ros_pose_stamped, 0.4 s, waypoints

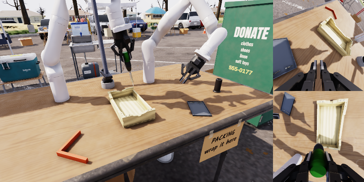R 318 51 287, -2 20 -98, 0 -98 -20, 33. L 447 349 142, 0 -70 -72, -73 -49 48, 8. Camera 1073 -218 460, -83 35 -43, 41 91 -4
right_pose: {position: {x: 0.3180, y: 0.0509, z: 0.2871}, orientation: {x: -0.995, y: -0.002, z: 0.008, w: 0.102}}
right_gripper: {position: 0.0329}
left_pose: {position: {x: 0.4473, y: 0.3487, z: 0.1419}, orientation: {x: 0.850, y: -0.368, z: 0.151, w: 0.345}}
left_gripper: {position: 0.0083}

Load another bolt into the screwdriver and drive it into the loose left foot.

right_pose: {position: {x: 0.2614, y: -0.0234, z: 0.2741}, orientation: {x: -0.999, y: -0.001, z: 0.013, w: 0.031}}
right_gripper: {position: 0.0004}
left_pose: {position: {x: 0.4632, y: 0.3634, z: 0.1264}, orientation: {x: 0.936, y: -0.194, z: 0.057, w: 0.288}}
left_gripper: {position: 0.0130}
